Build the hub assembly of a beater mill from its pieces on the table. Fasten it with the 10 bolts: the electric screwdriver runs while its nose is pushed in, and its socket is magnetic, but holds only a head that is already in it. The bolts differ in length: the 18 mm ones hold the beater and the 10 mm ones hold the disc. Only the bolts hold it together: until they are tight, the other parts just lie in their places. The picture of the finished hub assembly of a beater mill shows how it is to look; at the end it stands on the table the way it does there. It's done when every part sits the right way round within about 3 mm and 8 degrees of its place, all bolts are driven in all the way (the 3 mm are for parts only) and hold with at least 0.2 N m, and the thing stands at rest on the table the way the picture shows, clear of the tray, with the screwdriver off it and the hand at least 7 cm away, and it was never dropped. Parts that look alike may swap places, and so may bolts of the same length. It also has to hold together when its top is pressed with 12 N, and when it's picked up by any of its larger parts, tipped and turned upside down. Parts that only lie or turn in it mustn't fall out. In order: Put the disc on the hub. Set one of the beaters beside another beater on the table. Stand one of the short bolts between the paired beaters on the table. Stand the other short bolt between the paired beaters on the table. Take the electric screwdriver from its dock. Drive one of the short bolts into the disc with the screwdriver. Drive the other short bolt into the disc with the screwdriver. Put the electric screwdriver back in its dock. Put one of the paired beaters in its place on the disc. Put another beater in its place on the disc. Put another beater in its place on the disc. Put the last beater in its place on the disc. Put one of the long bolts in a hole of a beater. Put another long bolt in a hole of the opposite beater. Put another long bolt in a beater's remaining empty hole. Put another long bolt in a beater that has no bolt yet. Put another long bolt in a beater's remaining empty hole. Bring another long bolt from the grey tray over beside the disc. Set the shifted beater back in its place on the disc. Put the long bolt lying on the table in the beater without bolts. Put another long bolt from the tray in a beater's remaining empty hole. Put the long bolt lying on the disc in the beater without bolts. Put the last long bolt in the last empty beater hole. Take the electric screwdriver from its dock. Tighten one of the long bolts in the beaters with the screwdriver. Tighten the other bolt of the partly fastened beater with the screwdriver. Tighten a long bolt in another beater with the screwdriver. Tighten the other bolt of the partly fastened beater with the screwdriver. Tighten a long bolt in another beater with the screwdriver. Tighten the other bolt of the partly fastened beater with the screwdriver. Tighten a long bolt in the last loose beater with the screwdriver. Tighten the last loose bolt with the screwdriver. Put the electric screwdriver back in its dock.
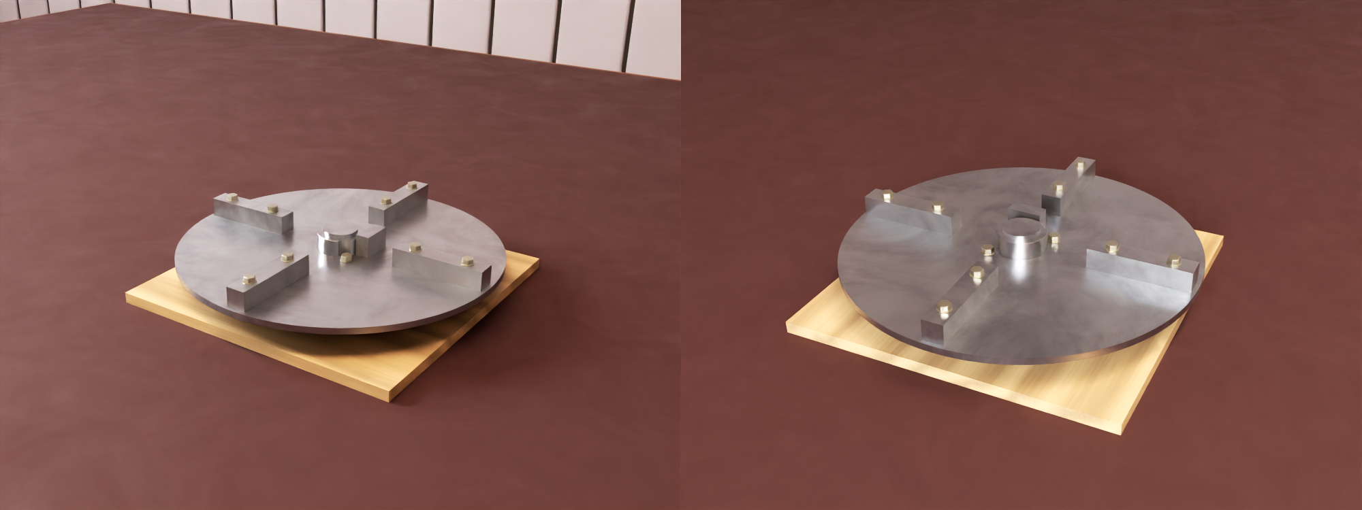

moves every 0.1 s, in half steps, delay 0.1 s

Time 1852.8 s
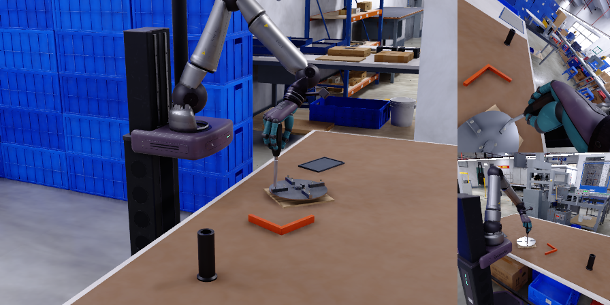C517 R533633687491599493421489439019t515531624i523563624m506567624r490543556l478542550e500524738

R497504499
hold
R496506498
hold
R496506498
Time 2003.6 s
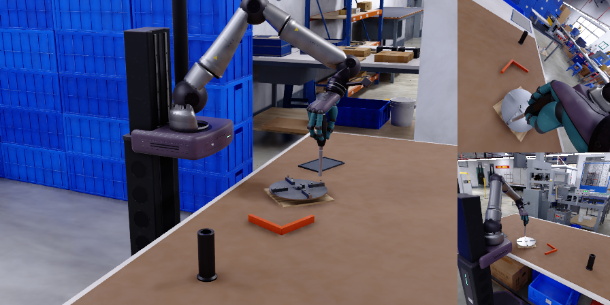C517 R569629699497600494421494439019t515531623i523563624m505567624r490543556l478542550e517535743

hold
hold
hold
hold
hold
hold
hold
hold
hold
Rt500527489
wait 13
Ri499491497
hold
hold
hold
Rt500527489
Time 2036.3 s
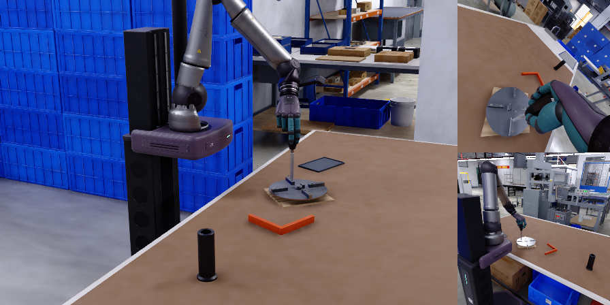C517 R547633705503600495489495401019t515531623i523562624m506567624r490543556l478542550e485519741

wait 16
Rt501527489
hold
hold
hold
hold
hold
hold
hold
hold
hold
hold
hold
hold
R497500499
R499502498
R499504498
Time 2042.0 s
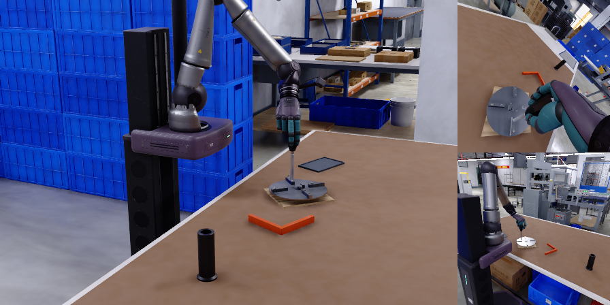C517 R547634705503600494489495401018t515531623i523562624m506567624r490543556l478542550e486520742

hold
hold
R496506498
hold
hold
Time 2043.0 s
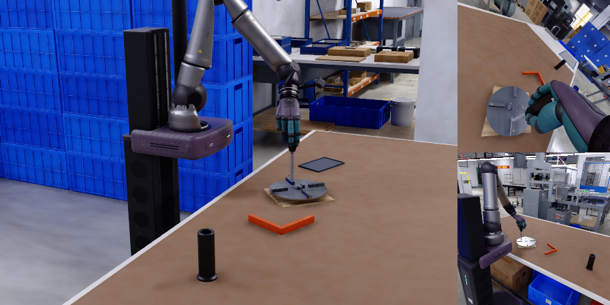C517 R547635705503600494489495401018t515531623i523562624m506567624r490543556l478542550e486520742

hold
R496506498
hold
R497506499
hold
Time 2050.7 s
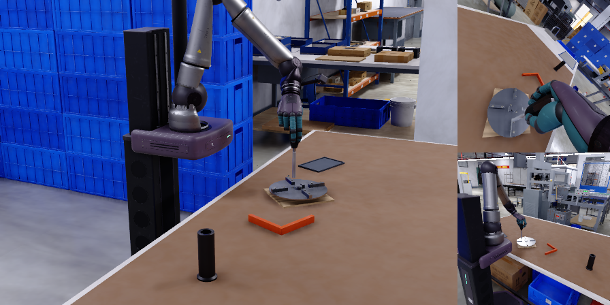C517 R549631705503600495489495401019t516531623i523562624m507567624r490543556l478542550e485519741

R538458506499500498500
R502474518
R468490528
R448502530
R446510527502500499500
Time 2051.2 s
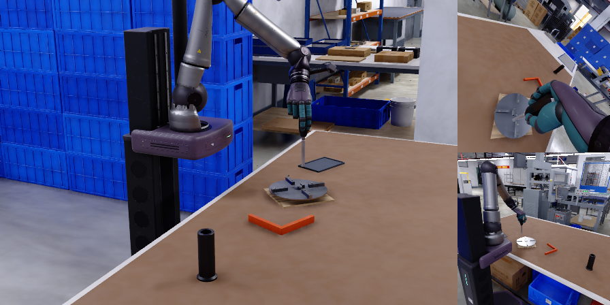C517 R555623707504600494489494401019t516531623i523562624m507567624r490543556l478542550e483519740

R453514519502500499500
R463516513
R473516506
R483518504
R491516501
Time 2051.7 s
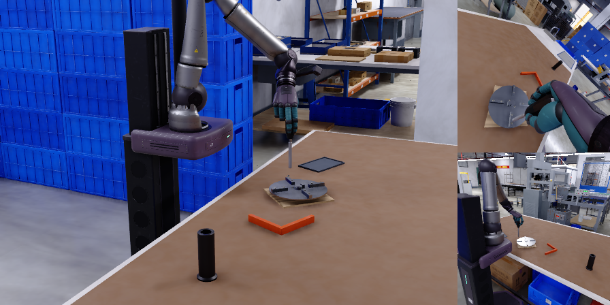C517 R545626711504600495489495401019t516531623i523562624m507567624r490543556l478542550e477518739

R496510501
hold
Ri499492498
hold
Rt501527489
hold
Ri498492497
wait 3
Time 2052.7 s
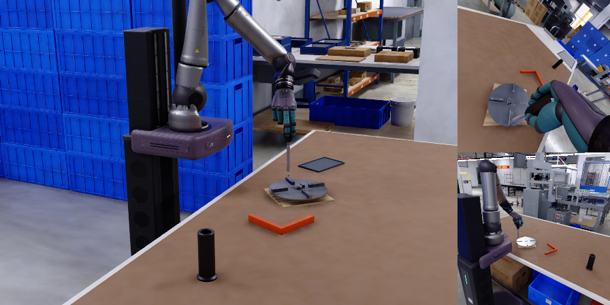C517 R544629712504600495489495401019t516531623i523562624m507567624r490543556l478542550e478518740

hold
hold
Rt500527489
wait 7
Rt502527489
hold
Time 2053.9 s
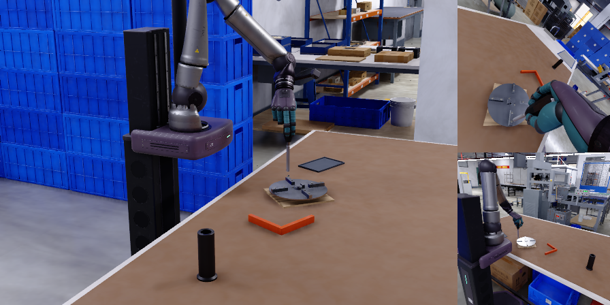C517 R544629712504600495489495401019t515531623i523562624m507567624r490543556l478542550e478518740

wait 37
Rt502528489
hold
hold
R497500499
R500504500
R501510502
R502512503
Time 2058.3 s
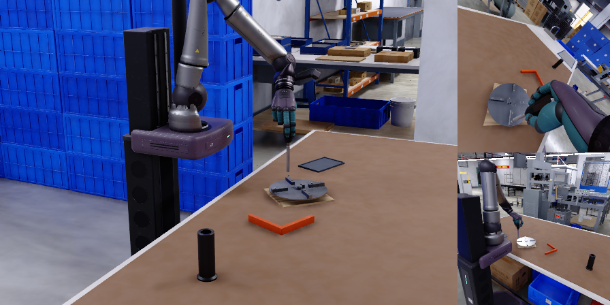C517 R544629712504600495489495401019t515531623i523562624m507567624r490543556l478542550e479518740

R499512503
R498510501
R498506501
R497504499
R497502499
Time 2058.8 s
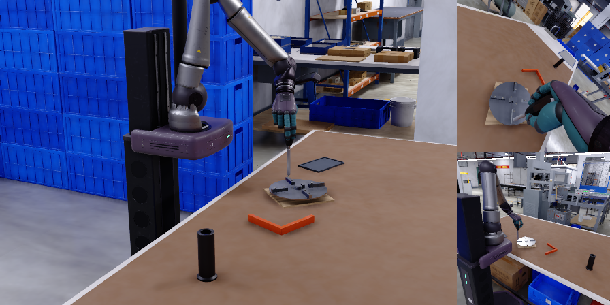C517 R545632712504600495489495401019t515531623i523562624m507567624r490543556l478542550e482519741

hold
R497500499
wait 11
Ri499493498
hold
hold
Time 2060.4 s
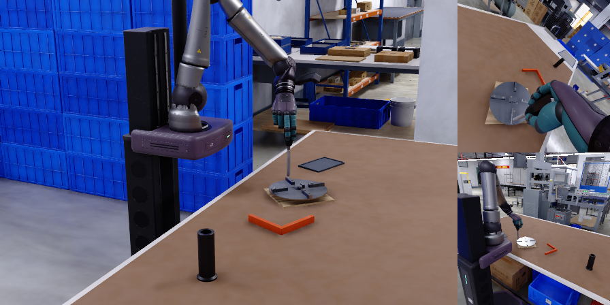C517 R545632713504600495489495401019t515531623i523562624m507567624r490543556l478542550e482519741

hold
hold
hold
Ri499492497
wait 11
R496502498
R495504496
R495506496
R498506497
R499506498
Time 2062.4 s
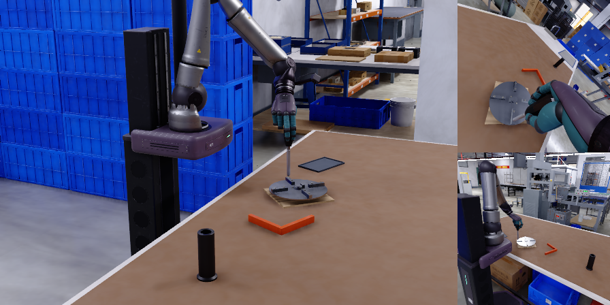C517 R545633712504600495489495401019t516531623i523562624m507567624r490543556l478542550e482519741

R497506499
R497508499i499493498
R497508499
R499508498m499484494
R498508497t501528488
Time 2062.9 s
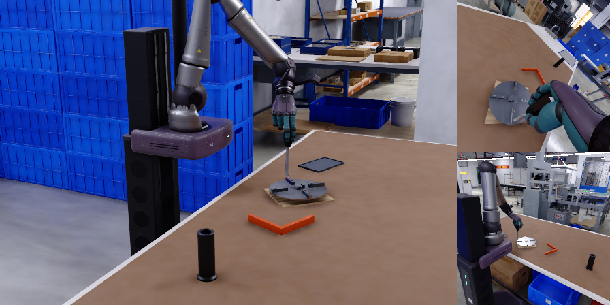C517 R545633713504600495489495401019t516531624i523562624m506567624r490543556l478542550e483519741

R498510497
R496510498
Ri499492498
Rt500527489
hold
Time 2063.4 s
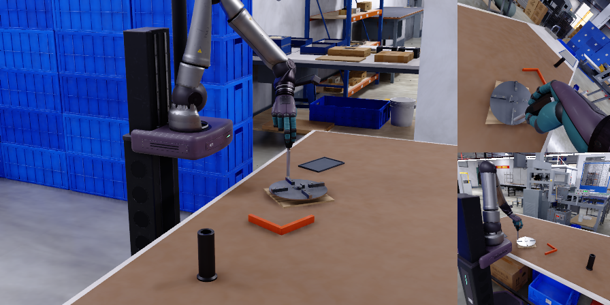C517 R545634712505600495489495401018t516531623i523563624m506567624r490543556l478542550e483519742

hold
hold
Rt499527489
R496506498
hold
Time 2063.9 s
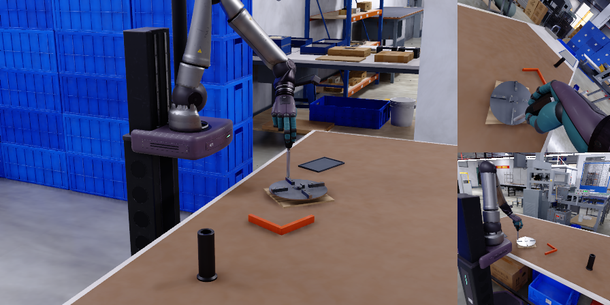C517 R545634712505600495489495401018t516531623i523562624m506567624r490543556l478542550e483519742

R496508498
hold
hold
hold
hold
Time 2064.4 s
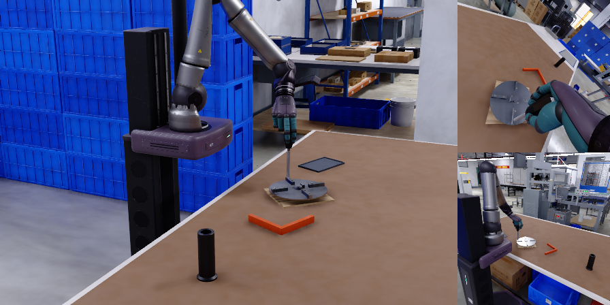C517 R545634712505600495489495401018t516531623i523562624m506567624r490543556l478542550e484519742

R497506499
hold
hold
R496506498
hold
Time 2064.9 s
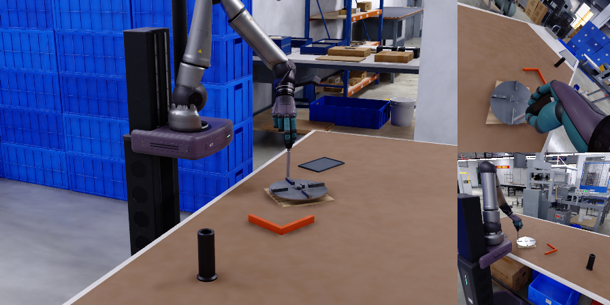C517 R545635712505600495489495401018t515531623i523562624m506567624r490543556l478542550e484519742

hold
R496506498
hold
hold
R496506498
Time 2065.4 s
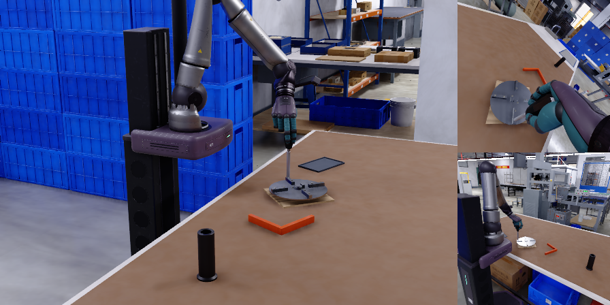C517 R545635712505600495489495401018t515531623i523562624m506567624r490543556l478542550e484519742

R496508498
hold
hold
hold
hold
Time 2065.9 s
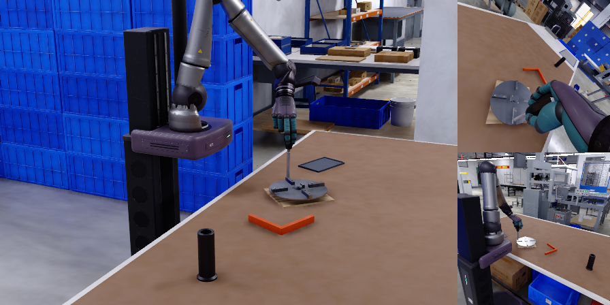C517 R545635712505600495489495401018t515531623i523562624m506567624r490543556l478542550e484519742

R494506499
R494508499
hold
hold
R496506498
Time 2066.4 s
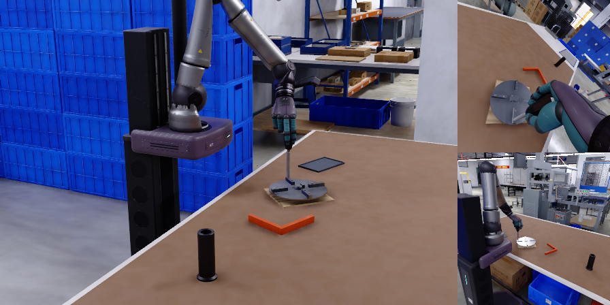C517 R545635712505600495489495401018t515531623i524562624m506567624r490543556l478542550e484519742

Ri498492497
hold
R496506498
Ri499492497
hold
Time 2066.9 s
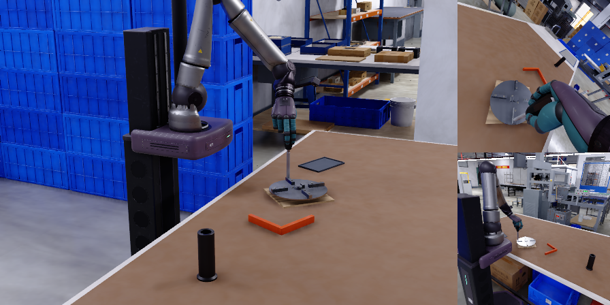C517 R545635712505600495489495401018t515531623i523562624m506567624r490543556l478542550e484519742

hold
hold
R496506498i499495498
Rt508529489i499497499
R496508498t505528489i499494498
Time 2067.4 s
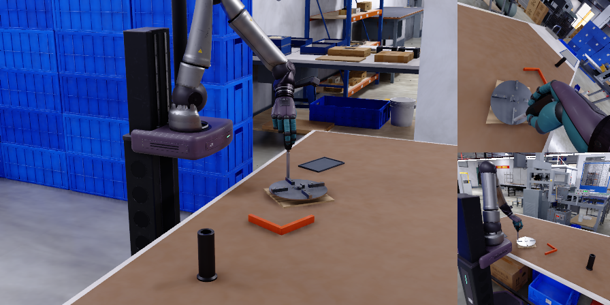C517 R545636712505600495489495401019t513531623i523561624m506568624r490543556l478542550e484519742

hold
hold
hold
hold
hold
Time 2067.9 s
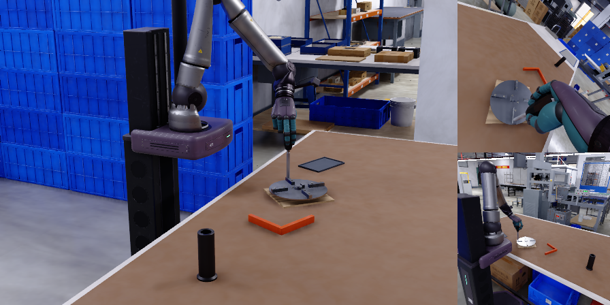C517 R545636712505600495489495401018t514531623i523562624m506568624r490543556l478542550e484519742

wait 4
R497504499
R497500499
R497496499t503528489
R499494498
R498496497
hold
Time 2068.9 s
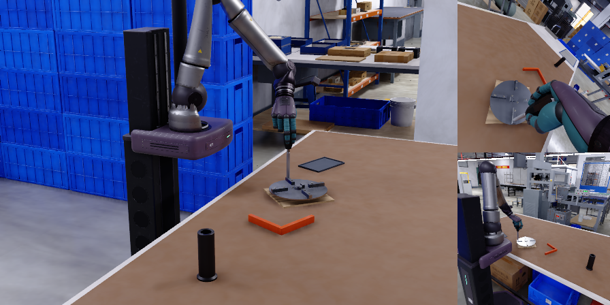C517 R545635712504600495489495401018t515531623i523562624m506568624r490543556l478542550e484519742

R496498498
hold
hold
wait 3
Rm500483493
hold
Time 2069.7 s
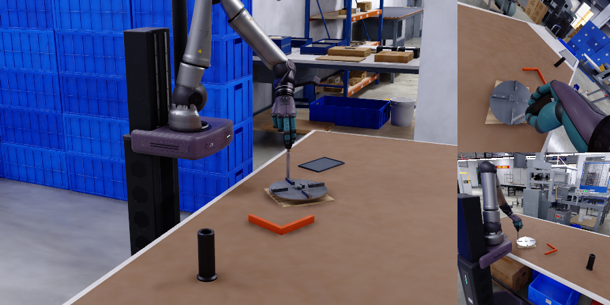C517 R545635712504600495489496401018t515531624i523562624m506568624r490543556l478542550e483519742

hold
Rt503528488
hold
hold
hold
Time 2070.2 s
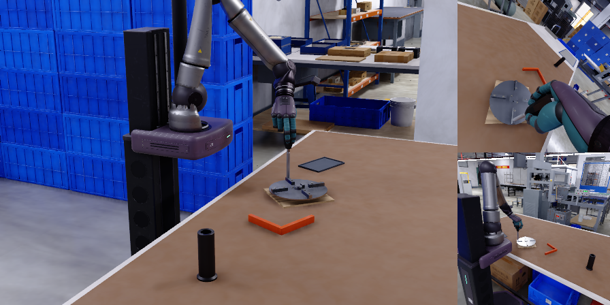C517 R545635712504600495489495401018t516531623i524562624m507568624r490543556l478542550e483519742

hold
hold
hold
hold
hold
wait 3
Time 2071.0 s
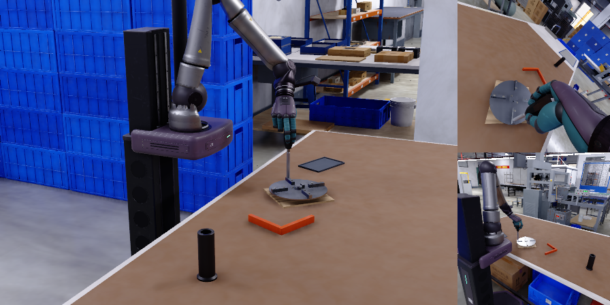C517 R545635712504600495489495401018t516531623i524562624m507568624r490543556l478542550e483519742

hold
hold
hold
hold
hold
hold
hold
hold
hold
hold
hold
hold
hold
hold
hold
hold
hold
hold
hold
hold
hold
hold
Rt503528489
hold
hold
Rt503528488
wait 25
R499492498
R499484498
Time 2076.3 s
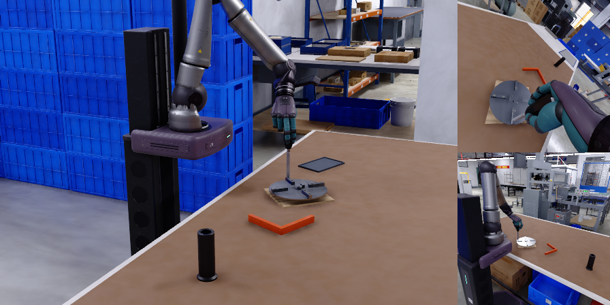C517 R545635712504600495489495401018t516531623i524562624m507568624r490543556l478542550e484519742

R497470499
R496456501m498482492
R496450501
R497452499
R500466500
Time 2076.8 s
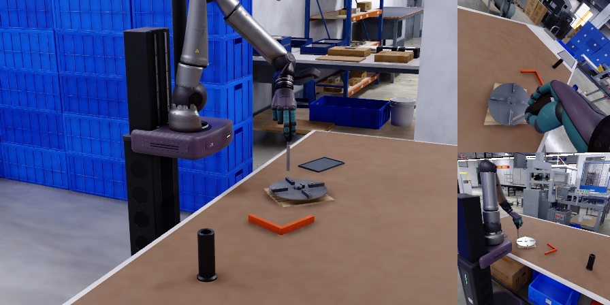C517 R544628712504600495489495401018t518531623i524563624m505567624r490543556l478542550e478518740

R500478500
R500488500t500527489
hold
hold
Rt499527489
hold
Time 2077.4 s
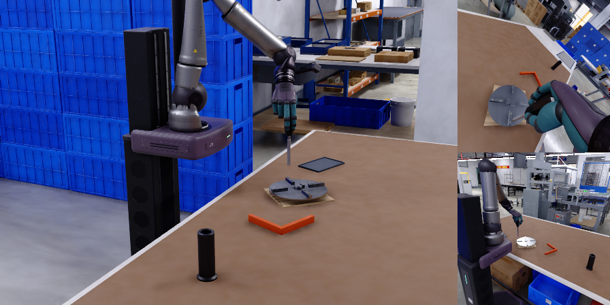C517 R545624712504600495489495401018t518531623i523563624m505567624r490543556l478542550e475517738

hold
hold
Rt499527489
hold
hold
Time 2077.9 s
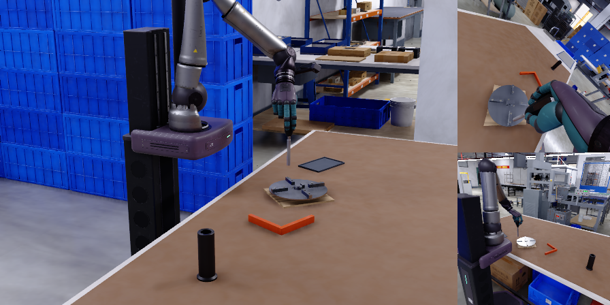C517 R545624712504600495489495401018t517531623i523563624m505567624r490543556l478542550e475517738

Rt499527489
hold
hold
Rt499527489
Rt498527489
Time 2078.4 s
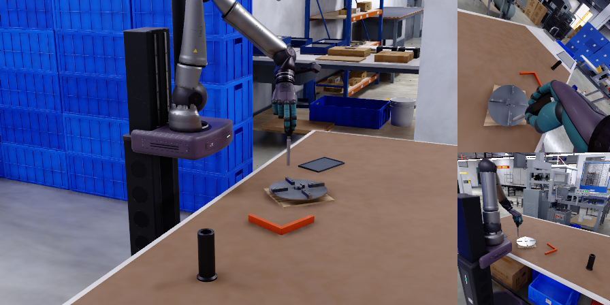C517 R545624712504600495489495401018t517531623i523563624m505567624r490543556l478542550e475517738

hold
hold
hold
hold
Rm501483492
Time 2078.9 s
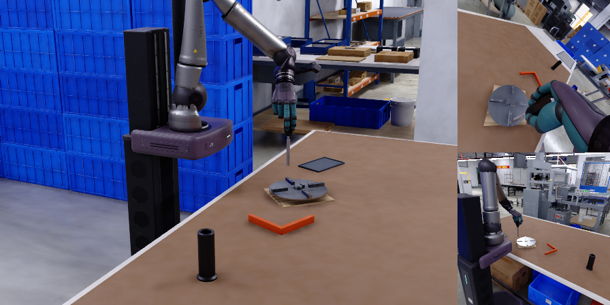C517 R545624712504600495489495401018t515531623i523562624m505567624r490543556l478542550e475517738

hold
hold
Rm499483493
hold
Rt501527488
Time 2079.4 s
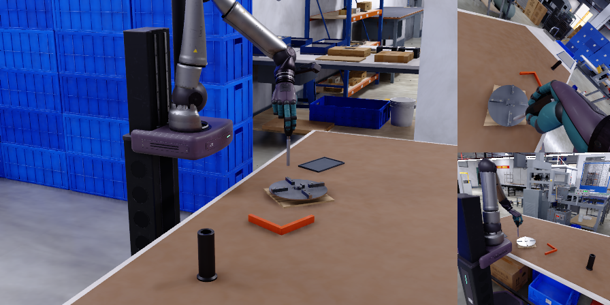C517 R545624712504600495489495401018t514531623i523562624m507568624r490543556l478542550e475517738

hold
hold
hold
Rt502527489m499482492
hold
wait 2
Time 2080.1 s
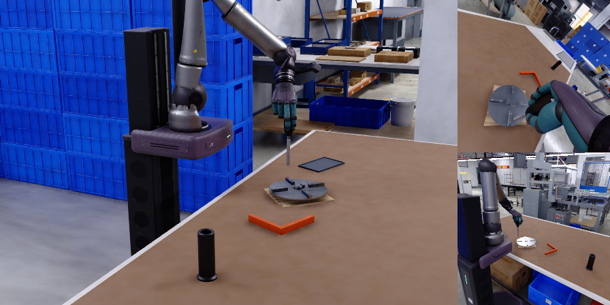C517 R545624712504600495489495401018t515531623i523562624m506568624r490543556l478542550e475517738

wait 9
Ri498493498
hold
Rt502527488
hold
hold
Rt502527489
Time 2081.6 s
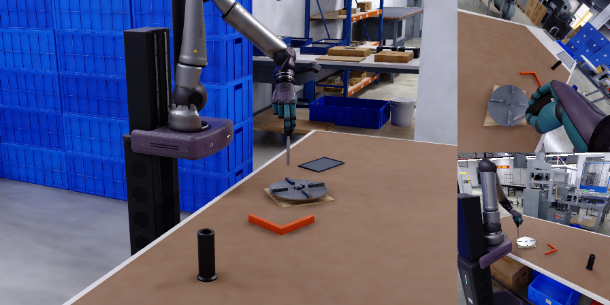C517 R545624712504600495489495401018t515531623i523562624m506568624r490543556l478542550e475517738

hold
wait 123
R496496498
R494486492
R492474484
R487458463
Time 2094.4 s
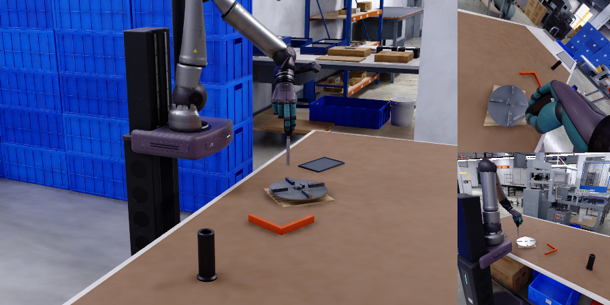C517 R545623712504600495489495401018t515531623i523562624m506568624r490543556l478542550e475517738

R484448441
R482446418500498500500
R477452405
R475458394500496500500
R472464386
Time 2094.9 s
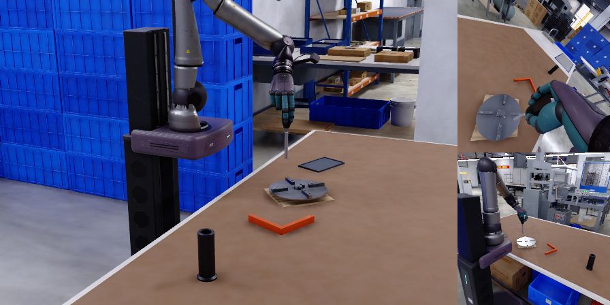C517 R542614699504600495489495401018t515531623i523562624m506567624r490543556l478542550e465516734

R472468382499496498500
R473470384
R472474386499498498500
R471476387499498498500
R468478387499496498500
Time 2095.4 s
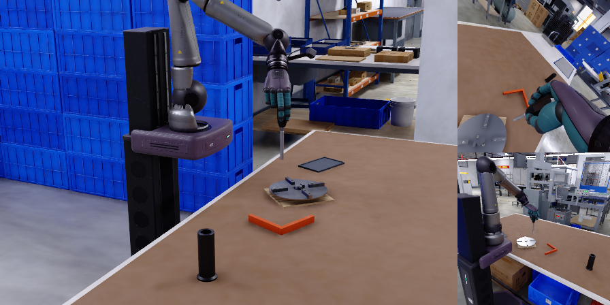C517 R536607673505600495492496400018t515531623i523562624m506568624r490543556l478542550e459516733

R466478388
R465478386500496500500
R464480385
R463480383
R461480384499498498500
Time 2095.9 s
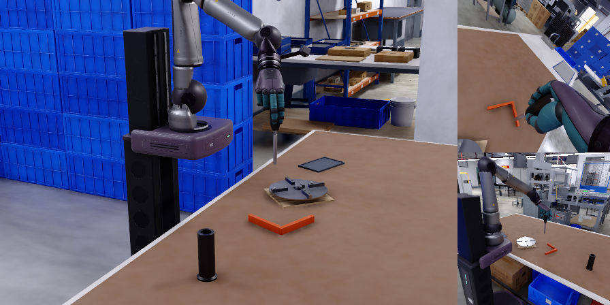C517 R529603648505600496495497400018t515531623i523562624m506567624r490543556l478542550e466516733

R459480385499496498500
R456484387499496498500
R453486387499496498500
R452490388499496498500
R449490392t502526490
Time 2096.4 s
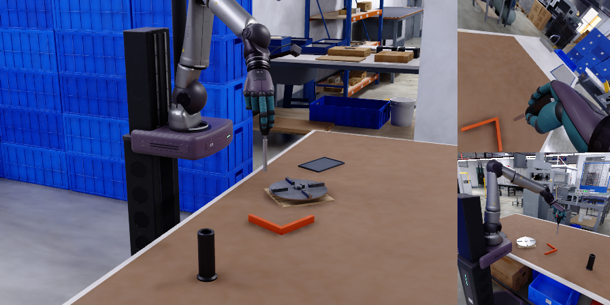C517 R520599623506600497497497400018t515531623i523562624m506567624r490543556l478542550e480518727

R449492395499496498500
R446492397500496500500
R441494397500496500500
R436494401499496498500
R434496405499496498500t501526489
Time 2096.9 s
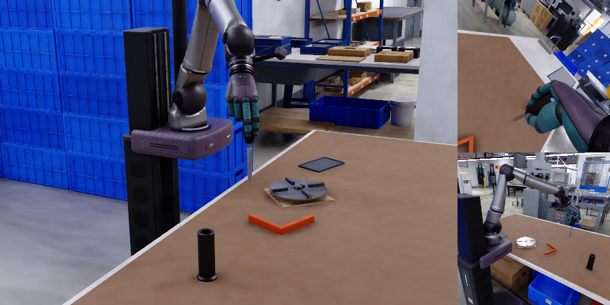C517 R509598599506600497500497400018t515531623i523562624m506567624r490543556l478542550e487522711

R432500408499496498500
R433506410499496498500
R435514416499496498500
R438520421
R443524432500496500500
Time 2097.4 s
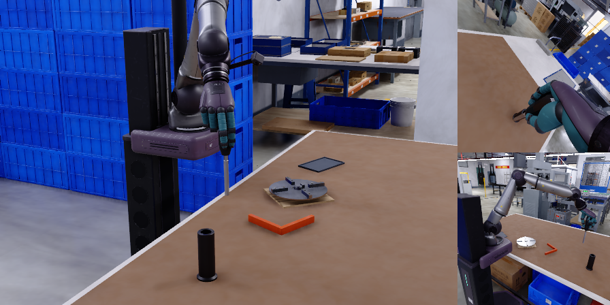C517 R494599578507600498503498400018t515531623i523562624m506567624r490543556l478542550e484529692

R451526444
R464524457
R474522469
R487520480
R491520487497500499500
